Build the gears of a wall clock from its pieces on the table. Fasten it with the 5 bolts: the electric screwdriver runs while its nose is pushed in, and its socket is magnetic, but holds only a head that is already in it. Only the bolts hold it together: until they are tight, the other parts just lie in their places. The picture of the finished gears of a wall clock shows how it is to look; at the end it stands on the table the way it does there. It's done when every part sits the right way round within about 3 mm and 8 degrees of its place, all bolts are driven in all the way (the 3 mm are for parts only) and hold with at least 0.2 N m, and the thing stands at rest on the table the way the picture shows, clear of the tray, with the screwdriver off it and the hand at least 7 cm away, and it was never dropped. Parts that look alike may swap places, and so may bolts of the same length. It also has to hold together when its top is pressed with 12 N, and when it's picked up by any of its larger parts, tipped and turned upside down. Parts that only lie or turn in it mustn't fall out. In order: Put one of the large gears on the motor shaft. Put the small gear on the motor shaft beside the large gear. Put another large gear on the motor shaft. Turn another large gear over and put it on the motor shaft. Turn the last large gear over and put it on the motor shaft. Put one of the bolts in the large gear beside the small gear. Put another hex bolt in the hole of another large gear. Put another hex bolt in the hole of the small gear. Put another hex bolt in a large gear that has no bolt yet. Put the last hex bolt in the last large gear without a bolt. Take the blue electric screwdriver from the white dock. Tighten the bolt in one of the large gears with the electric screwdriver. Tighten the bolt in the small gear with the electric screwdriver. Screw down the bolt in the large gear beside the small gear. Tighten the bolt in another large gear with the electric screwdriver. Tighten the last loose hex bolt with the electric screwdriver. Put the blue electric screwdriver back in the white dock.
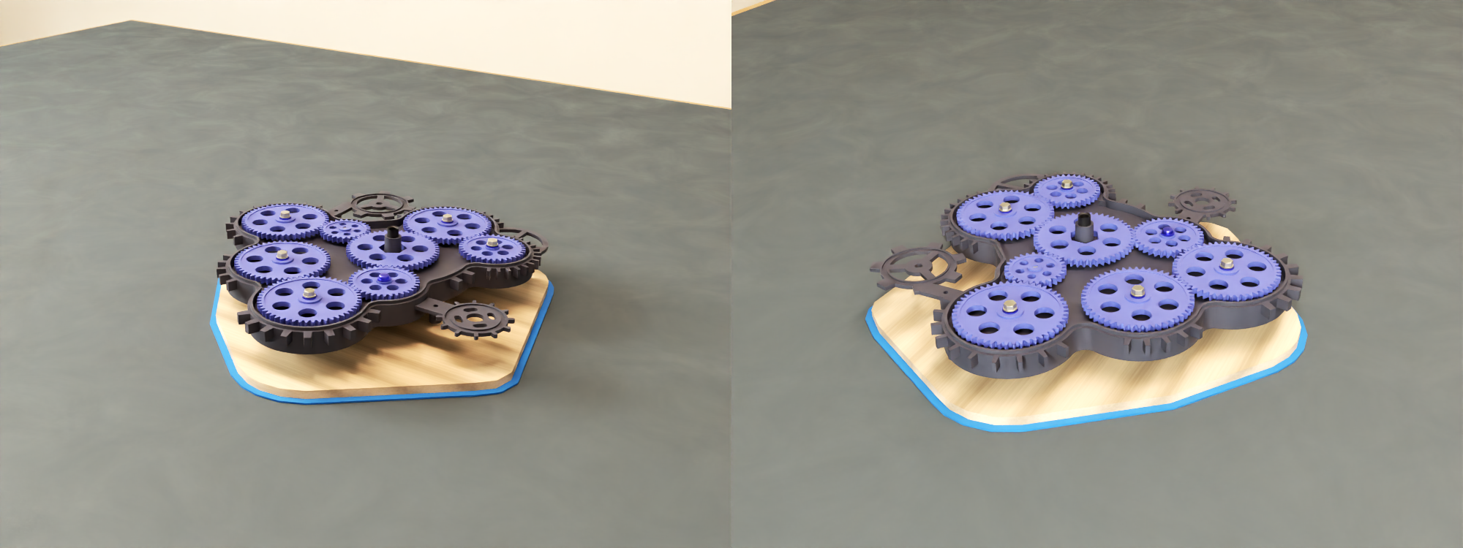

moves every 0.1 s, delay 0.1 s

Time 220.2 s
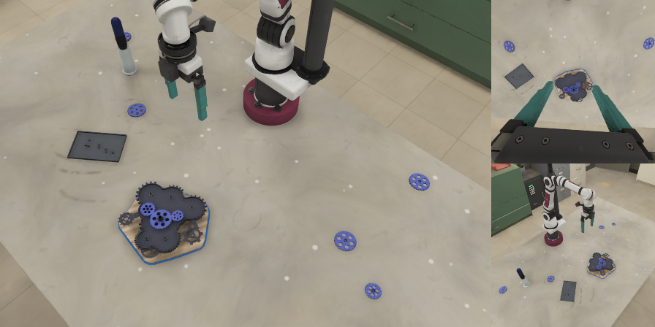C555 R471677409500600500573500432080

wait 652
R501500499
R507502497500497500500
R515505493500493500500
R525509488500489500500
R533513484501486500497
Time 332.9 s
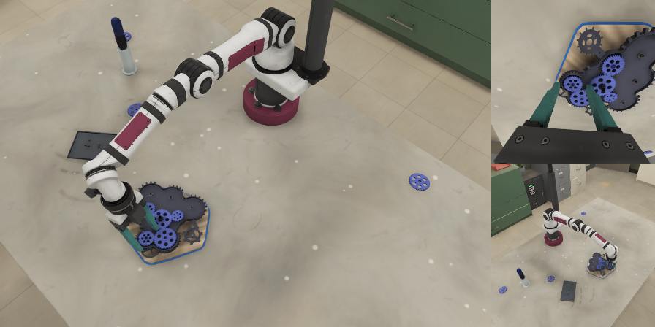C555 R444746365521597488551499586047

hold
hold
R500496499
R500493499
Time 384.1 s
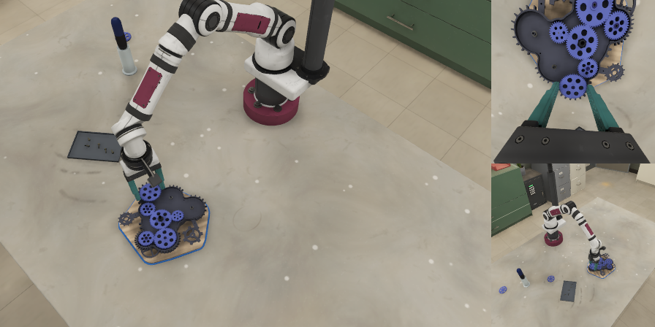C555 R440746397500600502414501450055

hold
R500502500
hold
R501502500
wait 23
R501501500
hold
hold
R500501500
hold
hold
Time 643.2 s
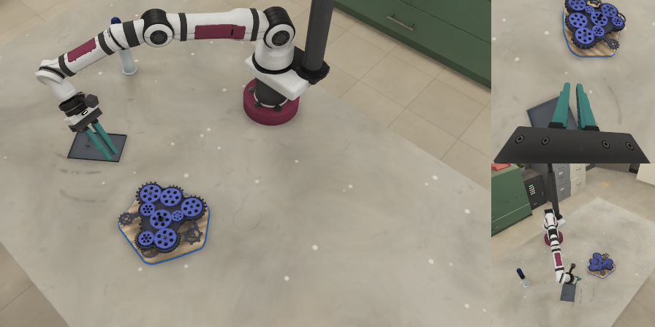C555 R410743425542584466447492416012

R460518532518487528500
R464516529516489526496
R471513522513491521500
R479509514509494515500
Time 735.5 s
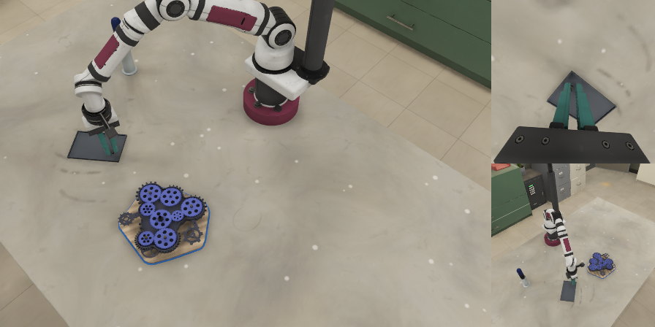C555 R408751434498600499412497452010

R500508501500505500500
R500506500
R500506500
R500506500500500500490
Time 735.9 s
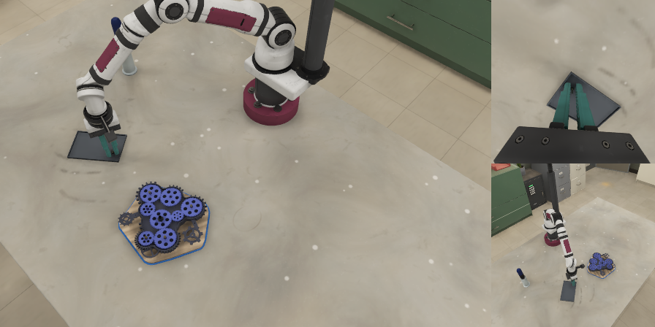C555 R408754434497600499410497457010

hold
hold
hold
hold
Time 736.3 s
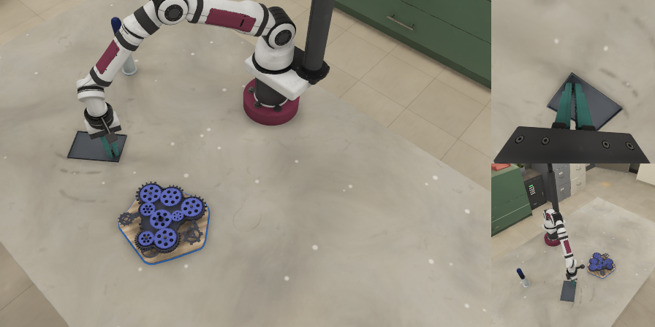C555 R408755434498600499410497457006

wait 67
R500496499
R501488499499500500500
R509481494498499493500
R521478485496497484500
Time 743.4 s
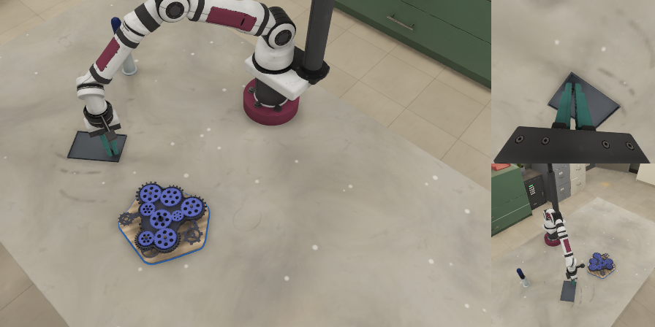C555 R409752434498600498410497457006

R533478474490495475500
R542478466484493468500
R547480462477493466500
R548482461472495467500
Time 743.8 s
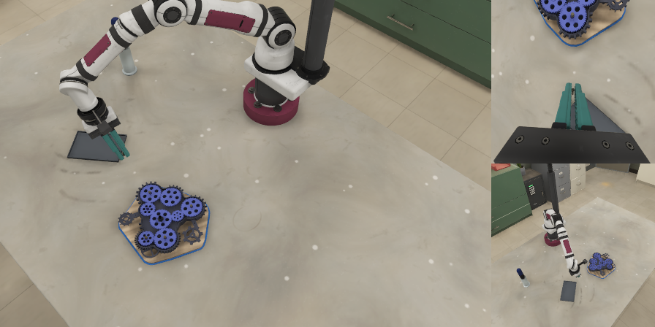C555 R422743423533593485417521449006

R545485461468498471500
R543487461466501474500
R541490461464504479500
R539493463463507482500
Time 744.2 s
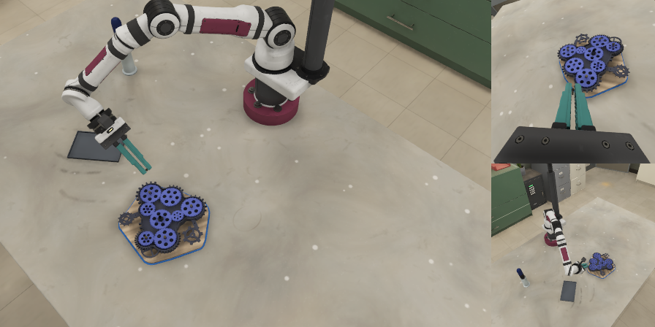C555 R439739409562565456427526437006

R532496468467509487500
R523500474473510491500
R514506482482508495500
R508511491490505497500
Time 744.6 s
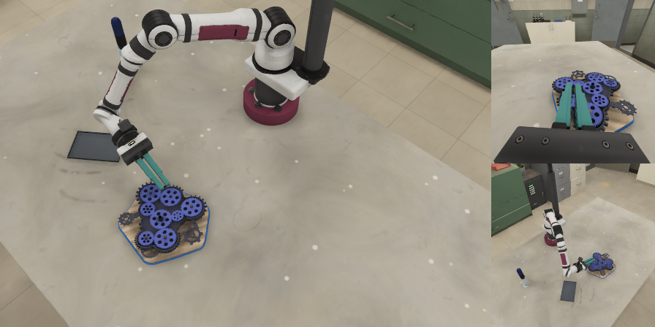C555 R453738395563523426423510437006

R504510497
hold
hold
hold
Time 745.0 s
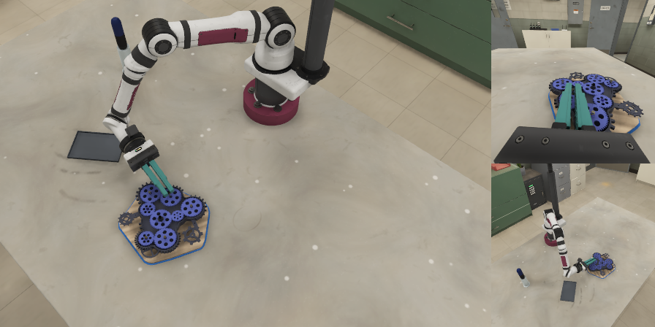C555 R454741393561518423421507439006

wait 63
R500500501
R501501501500500499500
R501503501
R500504500
R500503500
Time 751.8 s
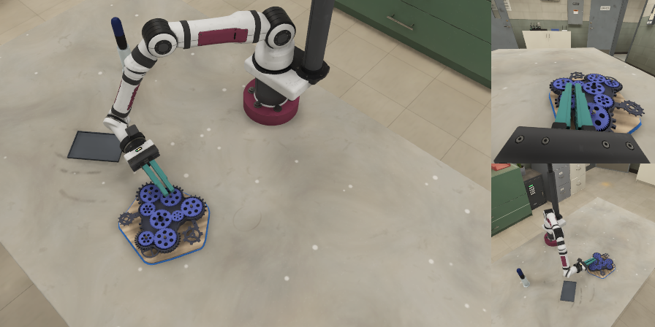C555 R454741393561518423421508439006

R500503501
R500503501
R500502500
hold
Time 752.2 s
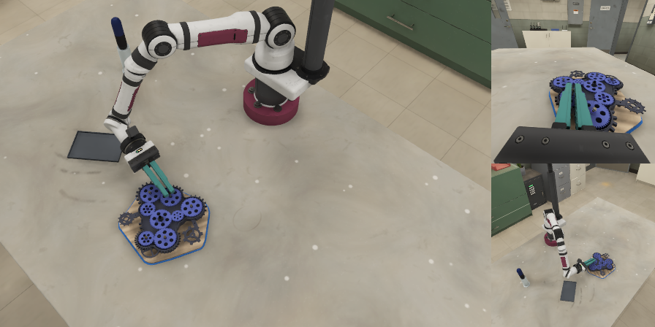C555 R454742394561518423421508439006

hold
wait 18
R500501500501500502500
R501503500502500504500
R501504500502500504500
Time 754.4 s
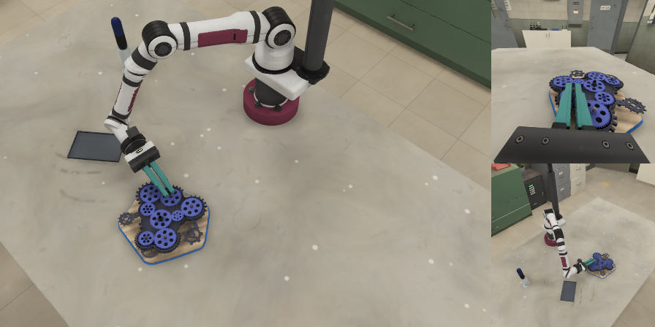C555 R454743393561519423421508439006

R500503500
R500503500
R500503500
hold
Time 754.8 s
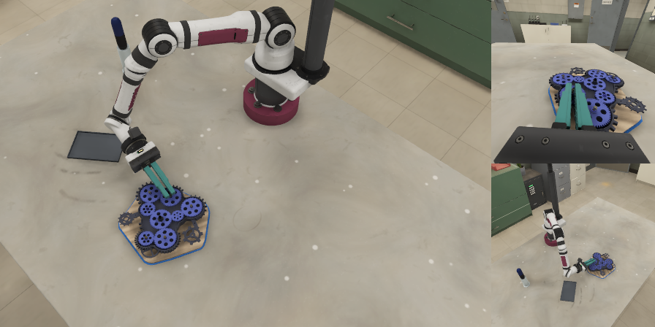C555 R454744394561522424421506439006

hold
hold
hold
hold
hold
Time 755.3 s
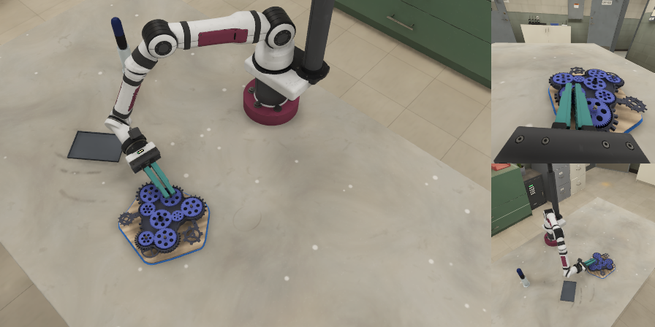C555 R454744393561522423421506439006

hold
hold
hold
hold
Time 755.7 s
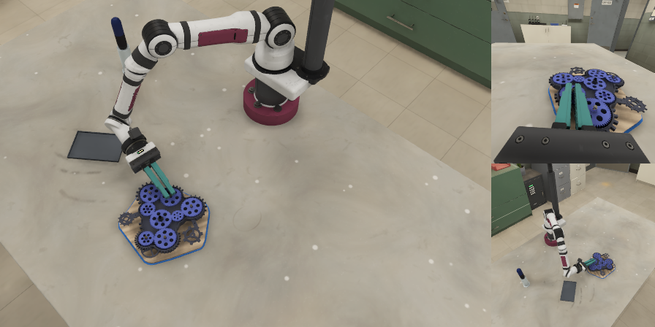C555 R454744393561522423421506439006

hold
hold
hold
hold
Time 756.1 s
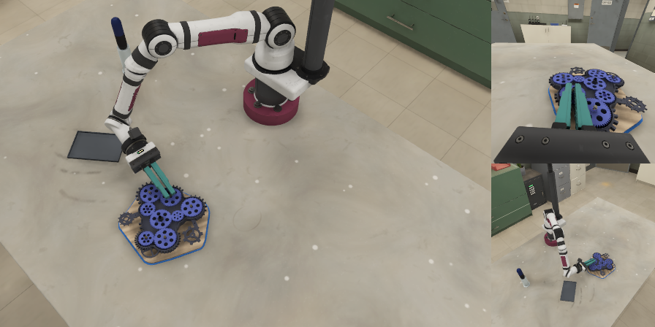C555 R454744393561522423421506439006

hold
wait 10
R500501500500500501514
R500501500500500501506
hold
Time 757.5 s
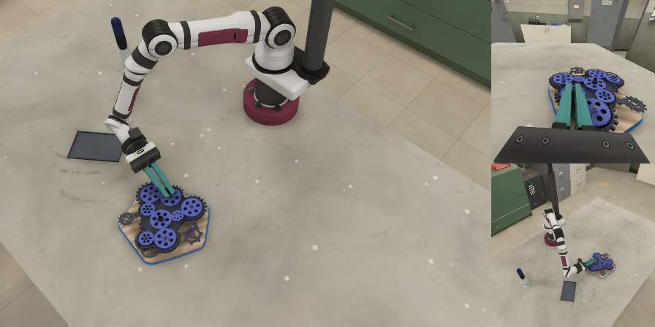C555 R454744393560522423421506439006

hold
hold
hold
hold
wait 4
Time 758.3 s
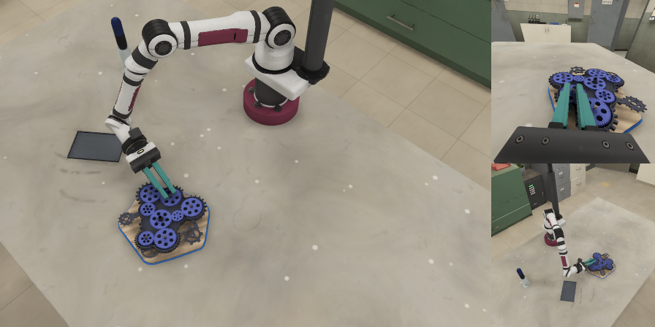C555 R454745393560522423421505439012

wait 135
R501495500
R501487500501500500505
R498481505503499500500
R494478512505498502506
R489477523510495504500
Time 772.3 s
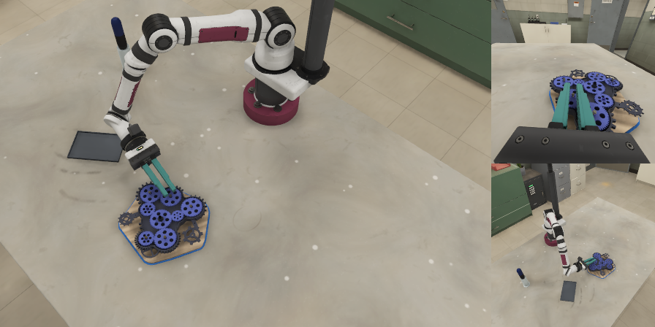C555 R454740394560524424421506439012

R486477534515493506510
R483477543518493507500
R482477547520493509505
R481478550521493510500
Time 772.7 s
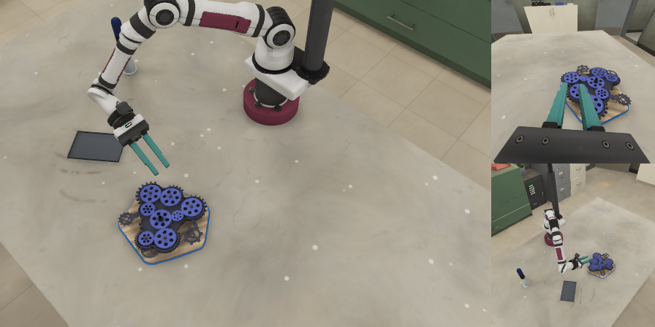C555 R449731407563542434425512436022

R479479552521494511504
R479480553522495511500
R479481553522495512505
R479483554522496513500
